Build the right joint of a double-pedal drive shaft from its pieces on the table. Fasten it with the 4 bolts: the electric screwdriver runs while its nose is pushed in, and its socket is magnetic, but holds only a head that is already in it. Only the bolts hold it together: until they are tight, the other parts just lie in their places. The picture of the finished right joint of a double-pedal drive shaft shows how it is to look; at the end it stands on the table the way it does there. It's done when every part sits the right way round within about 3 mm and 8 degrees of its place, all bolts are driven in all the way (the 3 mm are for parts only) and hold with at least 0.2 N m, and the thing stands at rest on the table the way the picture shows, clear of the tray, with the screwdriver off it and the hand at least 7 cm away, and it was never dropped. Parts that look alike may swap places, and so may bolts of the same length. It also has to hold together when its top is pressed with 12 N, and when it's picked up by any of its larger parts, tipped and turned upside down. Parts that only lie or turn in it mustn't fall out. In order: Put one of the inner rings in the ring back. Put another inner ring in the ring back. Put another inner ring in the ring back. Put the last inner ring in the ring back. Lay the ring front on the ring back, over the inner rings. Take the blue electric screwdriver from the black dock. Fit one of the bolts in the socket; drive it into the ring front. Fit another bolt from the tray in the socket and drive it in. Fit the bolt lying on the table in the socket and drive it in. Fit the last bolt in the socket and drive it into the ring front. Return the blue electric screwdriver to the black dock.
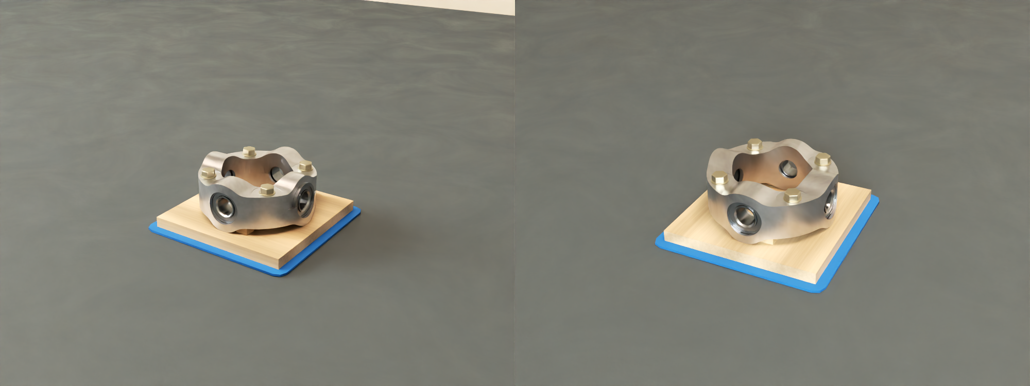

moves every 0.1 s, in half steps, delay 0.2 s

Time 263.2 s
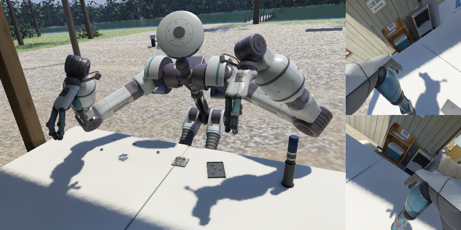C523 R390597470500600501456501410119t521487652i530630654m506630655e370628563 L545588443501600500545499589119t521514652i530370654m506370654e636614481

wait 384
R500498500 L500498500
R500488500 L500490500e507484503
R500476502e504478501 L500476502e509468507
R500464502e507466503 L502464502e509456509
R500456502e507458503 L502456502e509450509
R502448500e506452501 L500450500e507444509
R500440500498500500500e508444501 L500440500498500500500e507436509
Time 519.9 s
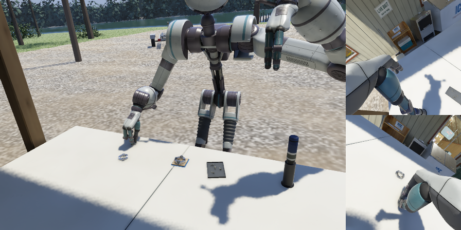C523 R430662551496600494443492418000t521545654i525568656m509554592e456635689 L577541452501600500545499589119t521514652i530370654m506370654e672562496

Rm500500496
Rm500500496
Rm500500496
Rm500500496
Rt502509497m500500496
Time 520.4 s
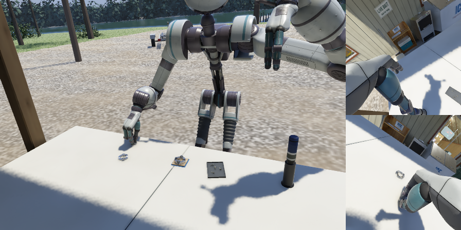C523 R430662551496600494443492418000t521546653i525568655m509554585e456635689 L577541452501600500545499589119t521514652i530370654m506370654e672562496

hold
Rm500501498
Rm500501498
Rm500502498
hold
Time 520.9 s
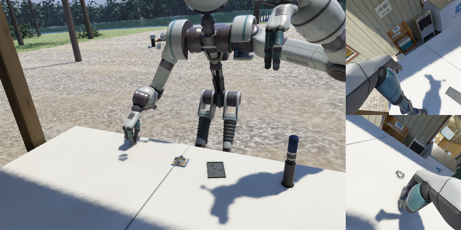C523 R430662551496600494443492418000t521545653i525568655m509555579e456635689 L577541452501600500545499589119t521514652i530370654m506370654e672562496

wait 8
Ri502490497
hold
hold
hold
hold
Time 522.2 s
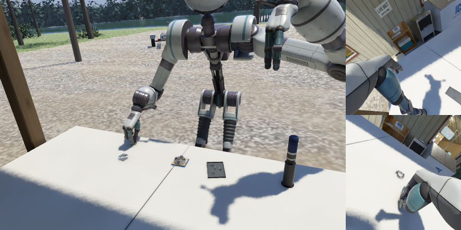C523 R430662551496600494443492418000t521545653i525568655m509556578e456635689 L577541452501600500545499589119t521514652i530370654m506370654e672562496

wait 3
R500500500
R500486498500494500500
R501468492500488500500
R504460475500480500500
R509466452500474500500
R516474429500470498500
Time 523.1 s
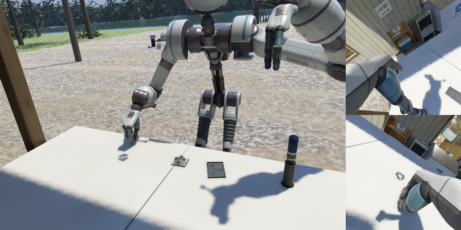C523 R430658550496600494448492415000t521545653i525568655m509556578e449633687 L577541452501600500545499589119t521514652i530370654m506370654e672562496

R521480414500466498500
R525484407500464498500t502509498
R528486407500462498500
R533486410500462498500
R538486413498462498500
